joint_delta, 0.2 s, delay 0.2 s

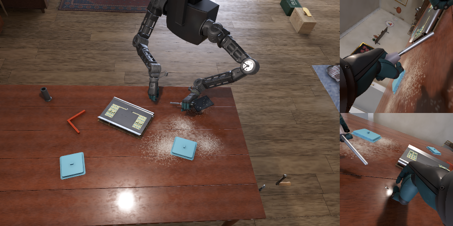R joints 32 7 -62 93 16 -65 48, 467 141 25, -8 23 -97, 92 39 1, 3, tips 18 34 106, 18 60 108, 6 43 74, -10 40 66. L joints 65 82 -118 127 -39 -67 96, 446 383 70, 55 40 -73, -83 20 -52, 0, tips 36 -62 103, 20 -34 72, 6 -34 71, -9 -30 65. Torso joints 402. Base. Camera 1347 882 1419, -49 -34 -80, -65 75 8

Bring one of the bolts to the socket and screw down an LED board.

R480505506501490513521499t500500500i500500500m500500500r500500500 L501502501501502502499500t499498499i502491484m500489484r499486489 B500500500
